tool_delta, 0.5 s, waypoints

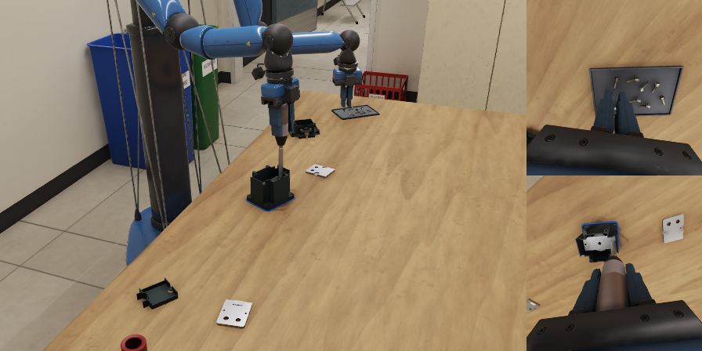R 41 545 1308, 6 100 -7, 65 2 76, 36. L 289 696 1905, 1 100 0, 99 -1 10, 9. Base. Camera 737, -1 46 89, 100 2 0

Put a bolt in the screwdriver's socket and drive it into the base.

R501500505500500500490 L499500500500500500501 B500500500
